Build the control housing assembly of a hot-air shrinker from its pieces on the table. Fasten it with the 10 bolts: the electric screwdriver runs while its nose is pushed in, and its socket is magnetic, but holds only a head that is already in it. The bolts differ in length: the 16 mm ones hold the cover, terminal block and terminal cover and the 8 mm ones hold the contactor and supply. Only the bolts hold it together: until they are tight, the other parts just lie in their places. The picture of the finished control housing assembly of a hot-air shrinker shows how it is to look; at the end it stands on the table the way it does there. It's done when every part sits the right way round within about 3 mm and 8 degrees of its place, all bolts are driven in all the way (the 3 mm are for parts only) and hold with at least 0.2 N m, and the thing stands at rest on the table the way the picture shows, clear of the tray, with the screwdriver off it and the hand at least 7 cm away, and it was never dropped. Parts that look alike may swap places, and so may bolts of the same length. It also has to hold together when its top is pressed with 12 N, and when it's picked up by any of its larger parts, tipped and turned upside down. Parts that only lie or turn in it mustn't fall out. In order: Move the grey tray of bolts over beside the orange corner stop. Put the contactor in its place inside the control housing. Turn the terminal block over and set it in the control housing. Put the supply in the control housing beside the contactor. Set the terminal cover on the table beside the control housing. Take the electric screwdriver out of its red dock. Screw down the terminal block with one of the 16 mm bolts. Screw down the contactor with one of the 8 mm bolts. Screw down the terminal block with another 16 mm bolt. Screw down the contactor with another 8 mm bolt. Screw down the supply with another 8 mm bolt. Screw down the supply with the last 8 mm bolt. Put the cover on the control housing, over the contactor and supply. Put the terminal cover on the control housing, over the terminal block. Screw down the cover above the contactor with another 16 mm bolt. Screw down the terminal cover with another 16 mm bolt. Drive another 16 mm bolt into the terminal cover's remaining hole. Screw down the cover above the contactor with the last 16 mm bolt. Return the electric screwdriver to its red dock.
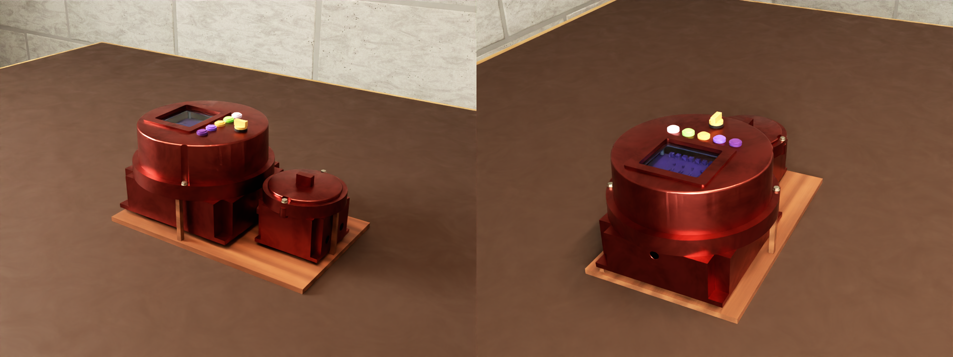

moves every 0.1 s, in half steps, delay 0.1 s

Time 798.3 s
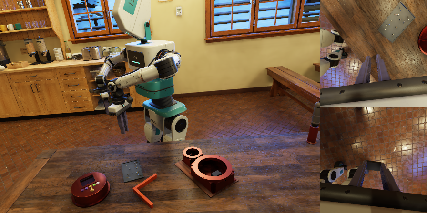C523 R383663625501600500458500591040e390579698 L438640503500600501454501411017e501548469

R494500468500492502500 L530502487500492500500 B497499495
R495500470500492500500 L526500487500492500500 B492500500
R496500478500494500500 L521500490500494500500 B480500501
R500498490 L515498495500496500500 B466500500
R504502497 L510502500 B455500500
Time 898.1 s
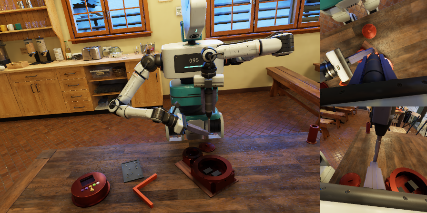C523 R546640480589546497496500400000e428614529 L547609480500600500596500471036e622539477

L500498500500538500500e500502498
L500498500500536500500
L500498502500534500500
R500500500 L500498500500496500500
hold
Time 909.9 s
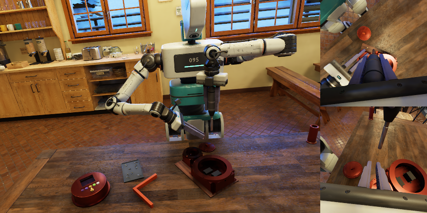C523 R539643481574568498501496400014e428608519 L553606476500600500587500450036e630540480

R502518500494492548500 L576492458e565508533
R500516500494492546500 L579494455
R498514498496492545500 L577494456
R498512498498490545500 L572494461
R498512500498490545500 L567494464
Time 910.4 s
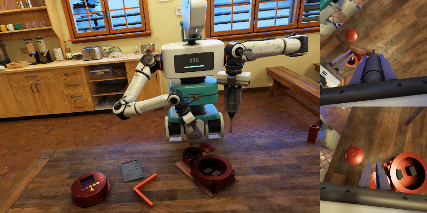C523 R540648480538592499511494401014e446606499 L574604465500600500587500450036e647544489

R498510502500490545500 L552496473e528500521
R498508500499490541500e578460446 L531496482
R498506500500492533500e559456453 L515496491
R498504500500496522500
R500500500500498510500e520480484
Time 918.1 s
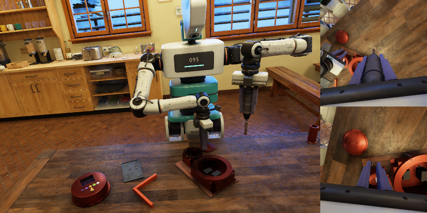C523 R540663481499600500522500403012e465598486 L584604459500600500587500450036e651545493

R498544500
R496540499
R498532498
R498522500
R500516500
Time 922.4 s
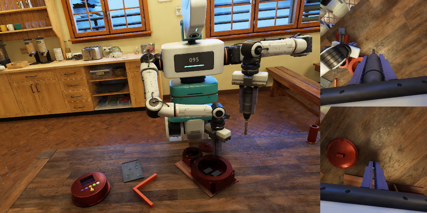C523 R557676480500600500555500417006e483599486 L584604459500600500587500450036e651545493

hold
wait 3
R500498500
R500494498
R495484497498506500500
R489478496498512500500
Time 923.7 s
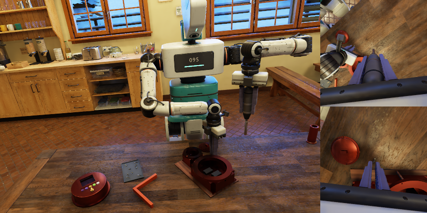C523 R551668477500600500535500406010e476597485 L584604459500600500587500450036e651545493

hold
hold
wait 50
R500500500500500500503
R502504500
R504512501500502500500
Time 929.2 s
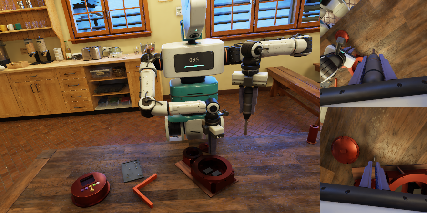C523 R550668477500600500532500405010e476598485 L584604459500600500587500450036e651545493

R507520503500504500496
R509526505500504500500
R509524505
R504520501500502500505
R500514500
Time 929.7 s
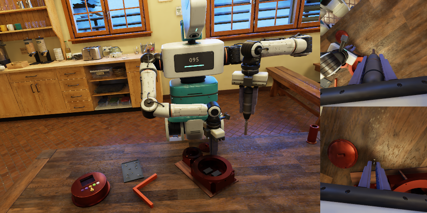C523 R552674478500600500530500405007e478600486 L584604459500600500587500450036e651545493

R500512500
R500510498
R500506500
R500506500500500500492
hold
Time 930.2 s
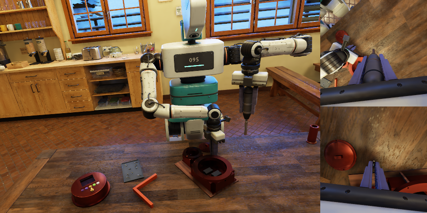C523 R552676477500600500529500404008e478601487 L584604459500600500587500450036e651545493

hold
hold
hold
hold
hold
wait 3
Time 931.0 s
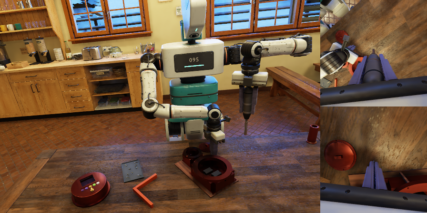C523 R552676477500600500529500404002e478601487 L584604459500600500587500450036e651545493

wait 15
R498504500
R498500500
R498488500 L502500500
R498472500
R500456500 L500498500
R500444500
R500438502500500500500e496482491
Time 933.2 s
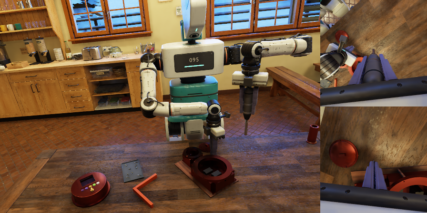C523 R552667478500600500529500404002e477597484 L584604459500600500587500450036e651545493

R502438502500500498500
R506446501498504488500 L495496505
R510458500496510478500 L486494515
R514472500494514467500 L470488528
R518484501493516459500 L456484540
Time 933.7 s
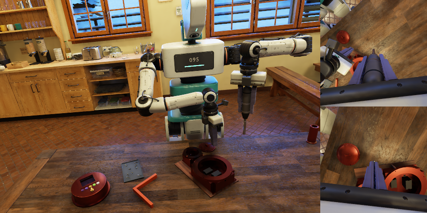C523 R554654478516599496522493403002e469596485 L581603462500600500587500450036e650544492

R520488500492518455500 L446480552
R520486500492518453500 L439480559e466472482
R521484502494518452500 L445488554
R521484502496518452500 L459500542
R520484500497516450500 L474510525
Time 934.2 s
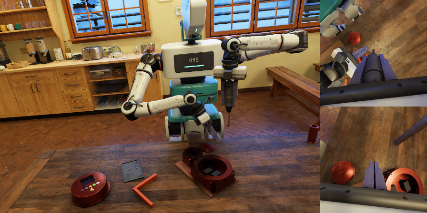C523 R560650478555582484499482402002e449606498 L567600476501600499587499450036e641539487

R518482501499514449500 L490516510
R517480503499512449500 L498512502
R517478503501512449500 L500506500
R517478503501510449500 L500502500
R515480503501508451500
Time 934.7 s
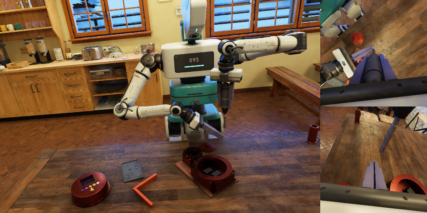C523 R565644479584548476480488403002e436614517 L566604477500600500587500450036e640540486

R511480502503508451500 L500498500
R511480502504508453500
R509484503504506463500
R504488501502502475500
R502492500500500486500
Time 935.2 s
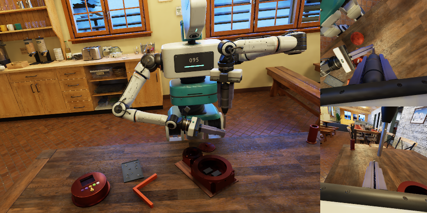C523 R567640479595515472472499404002e433615522 L566604477500600500587500450036e640540486

hold
hold
hold
hold
hold
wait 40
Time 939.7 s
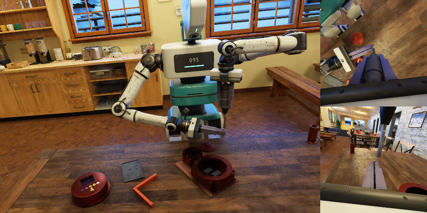C523 R567639479595513472472500404002e433614521 L566604477500600500587500450036e640540486

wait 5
L500500502500504500500
L503504506500514500500
L505506507500520500500
L506508509500522500500
L503508508500522500500
R500498502 L503506506500524500500
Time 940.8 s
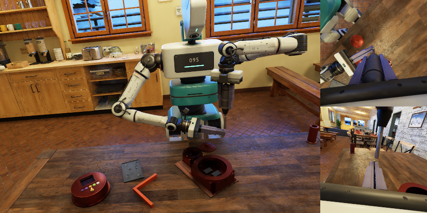C523 R567639479595513472472500404002e433614521 L567606479500600500578500437036e641542486

L503502504500526500500
L500502502500534500500
R500500500 L500504500500536500500
L500504498500520500500
L500500500500498500500
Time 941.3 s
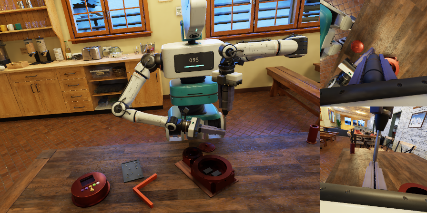C523 R567639479595513472472500404002e433614521 L567607479500600500557500418036e642544485

L500500500498478500500e500490502
L500500500498468500500
L500498500500462500500
L500498500500462500500
L500498500500462500500
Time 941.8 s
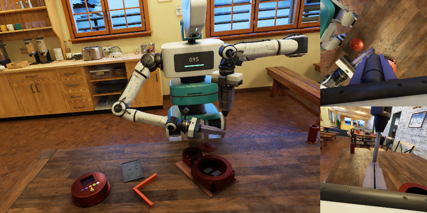C523 R567639479595513472472500404001e433614521 L567608479500600500576500435036e642543486

L500498500498462500500
L500498500498462500500
L500498498500464500500
L500498498500464500500e496488503
L500498500498462498500
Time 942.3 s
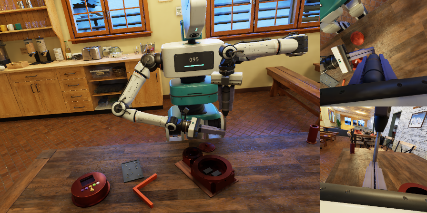C523 R567639479595513472472500404001e433614521 L567608479500600500594500466036e642541486

L498498500498462498500
L500498500498462500500
L500498498500462500500
L500498498500464500500
L500498500498464500500
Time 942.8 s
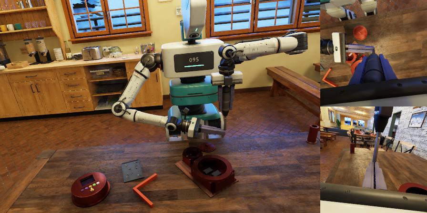C523 R567639479595513472472500404001e433614521 L567608479500600501600500505036e641540486

L500498500498462500500
L500498500498462500500
L500500500498476500500
L500500500498506500500e498494500
Re501506506 L500498498500528500500
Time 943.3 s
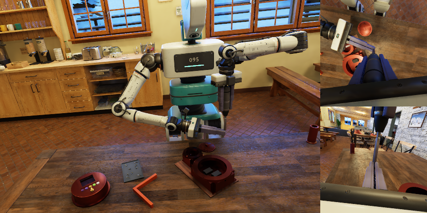C523 R567639479595513472472500404002e433613521 L567608480500600500596500529036e642539487

L500498498500536498500
L500500500498538500500
L500498500498538500500
L500498500498532500500e500498500
hold
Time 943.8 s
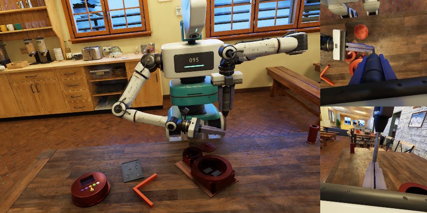C523 R567639479595513472472500404001e433614522 L567608480500600500600500495036e642540486

L500500500500504500500
hold
hold
L500498500498500500500
hold
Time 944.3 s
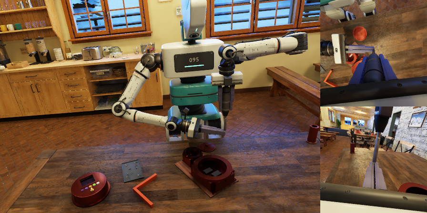C523 R567639479595513472472500404001e433614521 L567608479500600500600500491036e642540486

hold
hold
hold
hold
hold
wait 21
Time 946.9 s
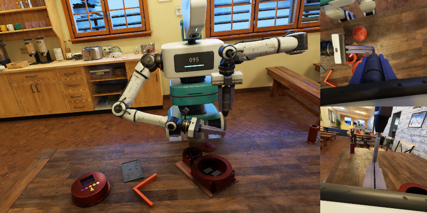C523 R567639479595513472472500404001e433614521 L567608480500600500600500491036e642540487

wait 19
R500500500500500500514
R500500500500500500508
hold
hold
hold
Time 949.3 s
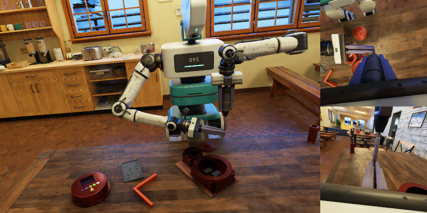C523 R567639479595513472472500404008e433614521 L567608479500600500600500491036e642540487

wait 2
R496500501
R491500504
R483500505
R479500508
R481498507
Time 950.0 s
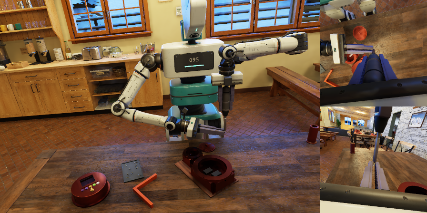C523 R565639480595514472472500404008e430612522 L567608479500600500600500491036e642540487

R485500505
R492500501
hold
hold
hold
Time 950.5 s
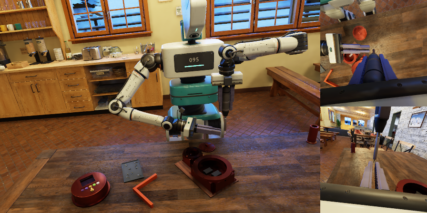C523 R562639481595513472472500404008e429611523 L567608479500600500600500491036e642540487

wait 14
R498500500
hold
hold
hold
hold
hold
hold
hold
hold
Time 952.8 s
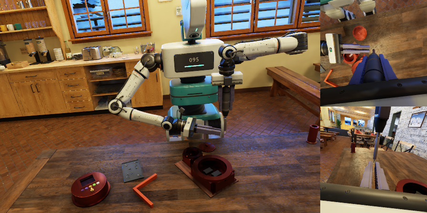C523 R562639481595513472472500404008e429611523 L567608479500600500600500491036e642540487

hold
hold
hold
hold
hold
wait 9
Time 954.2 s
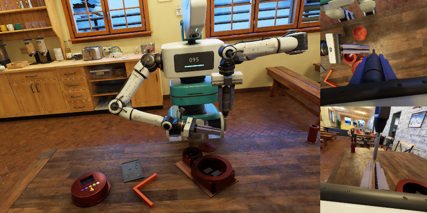C523 R562639481595513472472500404008e429611523 L567608479500600500600500491036e642540487

hold
hold
hold
hold
hold
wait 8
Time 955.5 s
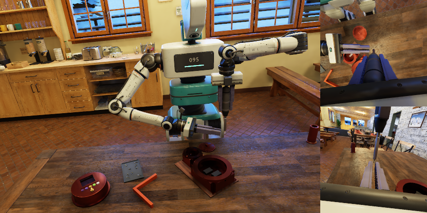C523 R562639481595513472472500404008e429611523 L567608479500600500600500491036e642540487

hold
hold
hold
hold
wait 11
R490504500507502503500 L498494498
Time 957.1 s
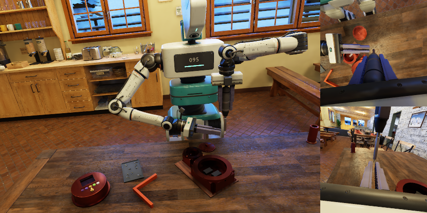C523 R562639481595513472472500404008e429611523 L567608479500600500600500491036e642540487

R477508498515504505500 L491492497500502500500
R457514496526506510500 L475494496500506500500
R433520491537508516500 L456500492500510500500
R421524492546512518500 L435512487500514500500
R415528493550516520500 L420522482500516500500
